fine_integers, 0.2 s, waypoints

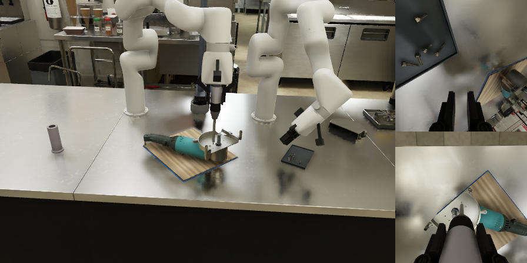R 513 70 286, 19 1 -98, 0 -100 -1, 38. L 418 365 86, 4 -63 -77, 64 -58 51, 15. Camera 1468 48 674, -88 -3 -48, -5 100 3
51304,6985,28624,-31165,91,-2997,3751,41819,36538,8601,23170,8591,-2572,1500

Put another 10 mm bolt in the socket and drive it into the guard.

51291,6986,28754,-31162,89,-3000,0,42356,36916,8532,22856,10604,-2779,1500
